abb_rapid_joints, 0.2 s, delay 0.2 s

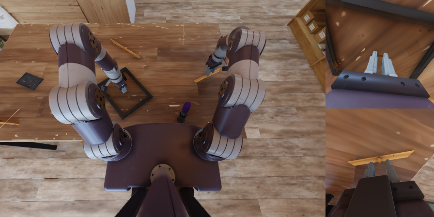R joints 15 47 25 63 0 45 -44, 541 -313 50, 0 1 -100, 48 -88 0, 34. L joints 10 26 40 92 2 22 -62, 420 251 29, 0 -1 -100, 76 65 -1, 17. Torso joints 652. Base. Head 0 68. Camera 1 0 743, 37 0 -93, 0 -100 0
T_ROB_R: MoveAbsJ [14.6,47.1,24.7,63.0,0.5,45.2,-43.7], vmax, fine, tool0;
T_ROB_R: g_MoveTo 34.0;
T_ROB_L: MoveAbsJ [10.4,26.1,40.1,91.8,2.1,21.8,-62.2], vmax, fine, tool0;
T_ROB_L: g_MoveTo 17.4;
Set_torso [652.3];
Set_base [0.0,0.0,0.0];
Set_head [-0.1,67.9];

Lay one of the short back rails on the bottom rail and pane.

T_ROB_L: MoveAbsJ [10.2,26.3,40.1,91.7,0.5,21.7,-60.4], vmax, fine, tool0;
T_ROB_L: g_MoveTo 0.0;
Set_base [0.2,0.2,0.0];
